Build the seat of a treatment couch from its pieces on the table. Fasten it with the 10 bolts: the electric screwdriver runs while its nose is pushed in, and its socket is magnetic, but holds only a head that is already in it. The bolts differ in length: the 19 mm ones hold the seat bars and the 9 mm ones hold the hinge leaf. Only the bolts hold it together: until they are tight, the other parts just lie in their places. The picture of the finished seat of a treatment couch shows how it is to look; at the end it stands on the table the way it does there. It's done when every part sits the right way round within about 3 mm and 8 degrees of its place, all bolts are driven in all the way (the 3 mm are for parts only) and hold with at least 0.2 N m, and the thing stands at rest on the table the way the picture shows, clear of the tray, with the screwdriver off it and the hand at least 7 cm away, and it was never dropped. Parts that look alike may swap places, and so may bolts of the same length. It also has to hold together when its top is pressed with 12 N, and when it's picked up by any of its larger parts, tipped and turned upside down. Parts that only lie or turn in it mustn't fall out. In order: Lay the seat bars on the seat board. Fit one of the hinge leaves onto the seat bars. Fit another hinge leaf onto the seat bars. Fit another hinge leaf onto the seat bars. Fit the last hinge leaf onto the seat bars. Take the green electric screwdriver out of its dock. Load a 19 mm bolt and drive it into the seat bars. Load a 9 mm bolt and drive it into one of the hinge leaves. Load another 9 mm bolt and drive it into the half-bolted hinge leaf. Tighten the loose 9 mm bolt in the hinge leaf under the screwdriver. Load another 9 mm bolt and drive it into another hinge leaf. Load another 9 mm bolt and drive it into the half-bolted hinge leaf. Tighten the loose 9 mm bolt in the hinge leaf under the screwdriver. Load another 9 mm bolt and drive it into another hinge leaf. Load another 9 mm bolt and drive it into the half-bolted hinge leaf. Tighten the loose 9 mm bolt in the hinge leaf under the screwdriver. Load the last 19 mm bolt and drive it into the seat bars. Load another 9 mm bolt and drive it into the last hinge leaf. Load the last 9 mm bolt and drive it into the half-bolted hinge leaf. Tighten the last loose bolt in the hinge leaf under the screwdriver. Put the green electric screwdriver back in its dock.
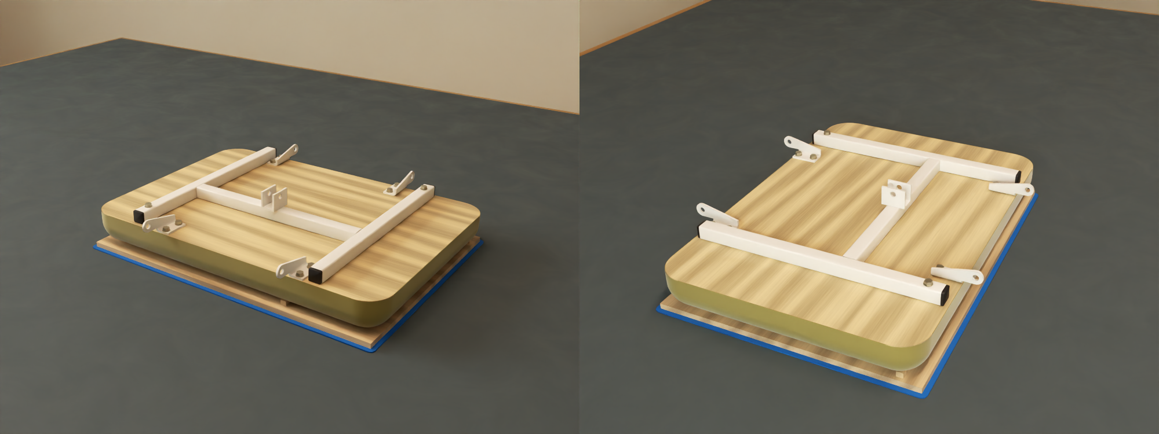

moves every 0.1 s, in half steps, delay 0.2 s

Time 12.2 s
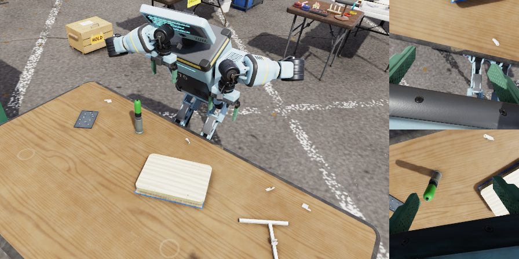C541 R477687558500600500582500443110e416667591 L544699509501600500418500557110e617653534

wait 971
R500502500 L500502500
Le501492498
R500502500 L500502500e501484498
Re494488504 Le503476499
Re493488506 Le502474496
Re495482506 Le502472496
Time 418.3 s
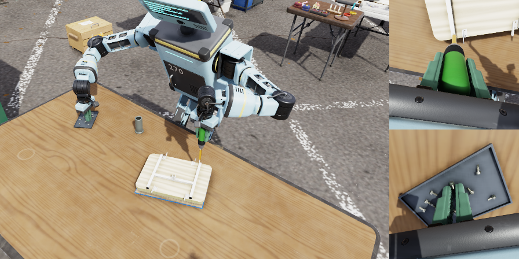C541 R371771572500600500470501405007e377697647 L524718488501600500417500556033e600672495

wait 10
R500500500500500500503
R500500500500500500503
R500500500500500500503
R500500500500500500497
hold
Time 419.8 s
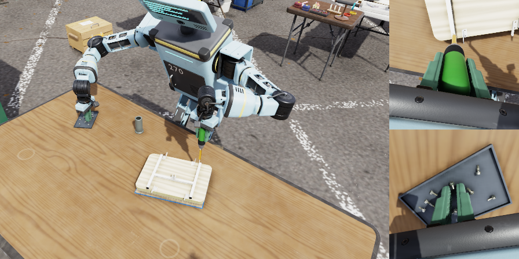C541 R371771572500600500470501405010e377697646 L524718488501600500417500556033e600672495

hold
hold
R500500500500500500497
hold
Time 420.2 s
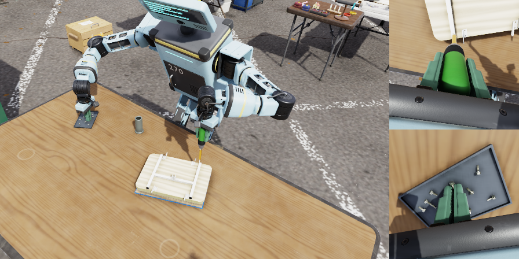C541 R371771572500600500470501405003e377697646 L524718488501600500417500556033e600672495

R500500500500500500504
hold
hold
hold
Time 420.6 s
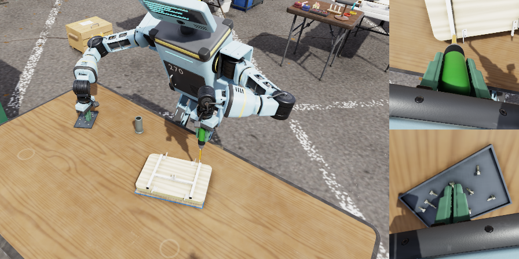C541 R371771572500600501470501405002e377697646 L524718488501600500417500556033e600672495

hold
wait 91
L501504503
L503510503
L505516504
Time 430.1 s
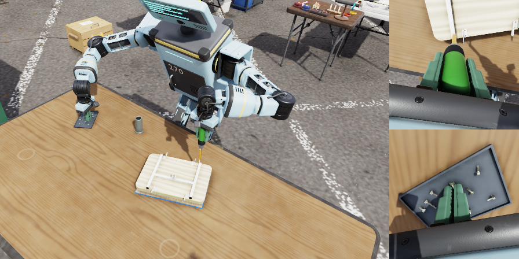C541 R371771572500600501470501405003e377697646 L524718488501600500417500556033e600672495

L503516503
L501512503
L500506500
L502504501
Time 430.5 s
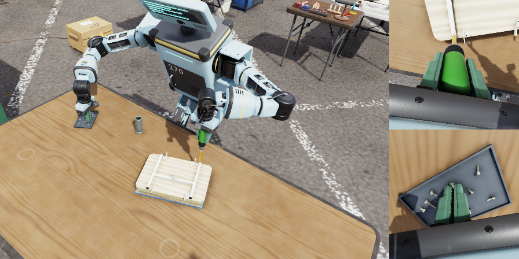C541 R371771572500600501470501405003e377697646 L525721489501600500417500556033e601673496

L502502501
L500504500
L500506500
L500506500
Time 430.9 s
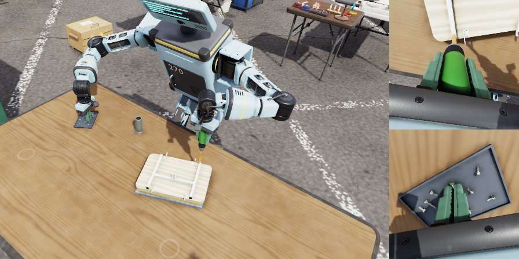C541 R371771572500600501470501405003e377697646 L525722489501600500417500556033e601673496

hold
L500500500
hold
hold
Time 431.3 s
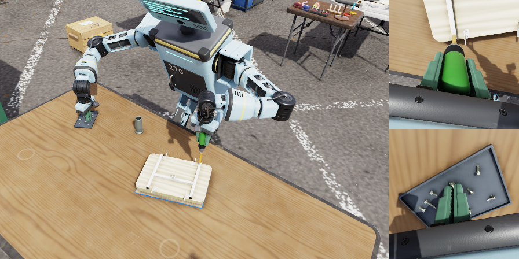C541 R371771572500600501470501405003e377697646 L525724489501600500417500556033e601674496

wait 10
R500492500
R501480498 L500500500
R510462493498500495500 L500506500
R525446487495500487500 L500510500
R545438472491500476500 L500510500
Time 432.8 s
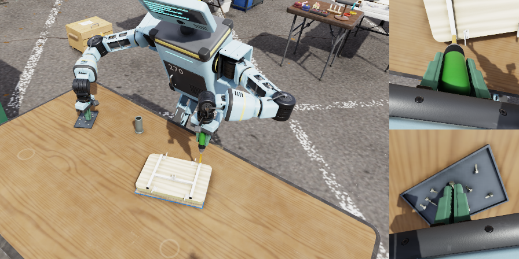C541 R372767572502600500470501404003e376695647 L525725489501600500417500556033e601674496

R564440459489502466500 L499508502
R583456447486502459500 L500510500
R590472441484502453500 L501512498
R593482439483500451500e507524470 L501510498
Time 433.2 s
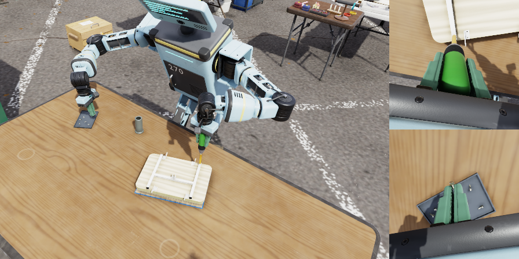C541 R386754563525596491469499405003e376695645 L525726489501600500417501556033e601674496

R593484439483500449500
R592484440483502449500 L502508501
R593486439483502449500
R590480435481502450500
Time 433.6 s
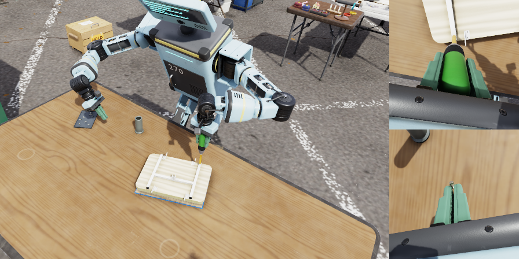C541 R407751550559578480468500405003e378702638 L525727489501600500417500556033e601674496

R588472434481502450500
R588466436483502451500e530548457
R586466440484502451500
R576470448486500459500
